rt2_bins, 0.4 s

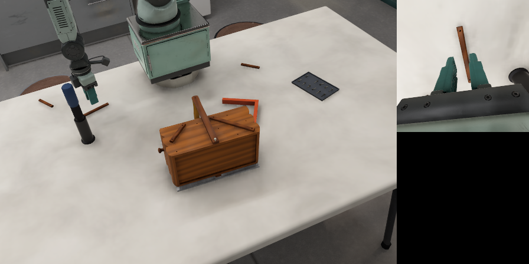R 72 -346 58, -1 0 -100, 97 24 -1, 25. Camera 1240 -337 920, -67 22 -70, 39 92 -8

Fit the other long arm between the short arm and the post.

0 134 116 101 128 128 130 188
